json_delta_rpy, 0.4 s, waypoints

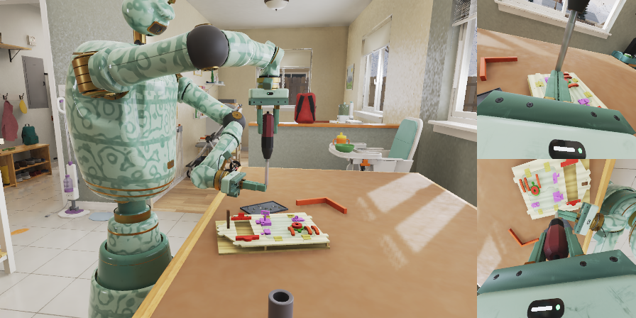R 482 -50 306, 1 0 -100, -96 -26 0, 34. L 470 -46 122, 98 -17 -8, -17 -98 0, 0. Base. Camera 536 -992 410, -15 97 -20, 99 15 0

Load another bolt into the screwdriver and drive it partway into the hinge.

{"right": {"position": {"x": -0.3, "y": 0.0, "z": -2.2}, "rotation": {"roll": 0.4, "pitch": 0.0, "yaw": -0.3}, "grip": 0.22}, "left": {"position": {"x": 0.0, "y": 0.1, "z": 1.2}, "rotation": {"roll": -0.1, "pitch": -0.4, "yaw": 0.0}}, "base": {"forward": 0.0, "left": -0.4, "turn_left": 0.0}}
